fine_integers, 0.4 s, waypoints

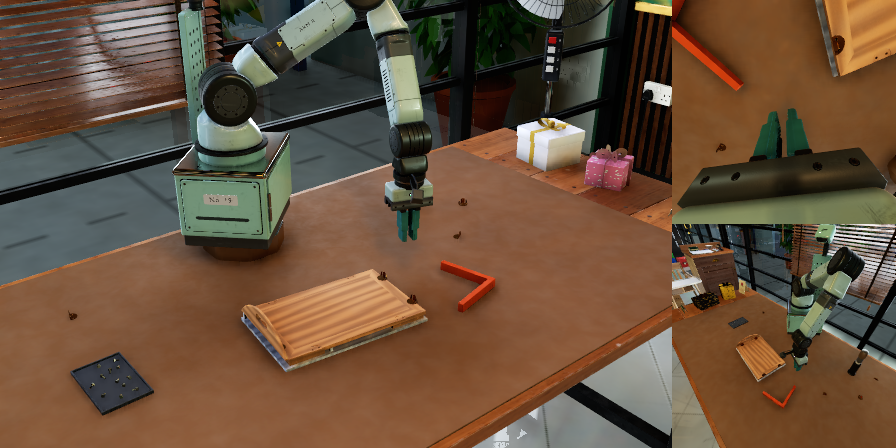R 398 -64 79, -1 0 -100, -90 -43 0, 13. Camera 485 -1601 875, -14 88 -45, 99 15 -2
39800,-6385,7924,26535,-16801,-89,1313

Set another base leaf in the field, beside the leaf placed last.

46334,3481,6529,21980,-22421,10,1313
